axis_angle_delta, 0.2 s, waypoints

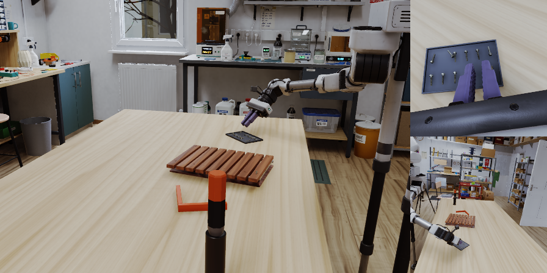R 617 -461 53, 58 49 -65, 69 -72 7, 12. Base. Camera 547 1205 494, 14 -95 -29, -99 -15 1

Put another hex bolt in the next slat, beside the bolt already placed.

position: 2.3 -0.4 -1.4; rotation: 0.41 -0.81 0.41 6.1
base: 0.0 0.0 0.0
